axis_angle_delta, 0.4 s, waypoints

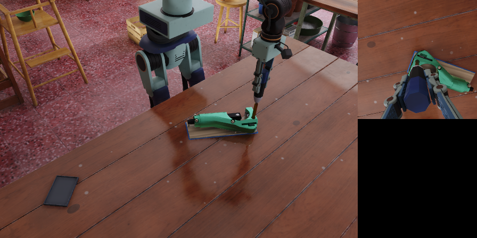R 554 -63 223, 0 0 -100, 3 -100 0, 31. Base. Camera 1040 -878 880, -55 49 -68, 66 75 0

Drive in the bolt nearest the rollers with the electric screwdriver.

position: 0.0 0.0 0.8; rotation: -1.00 -0.02 0.06 0.3; gripper: 0.0
base: 0.0 0.0 0.0
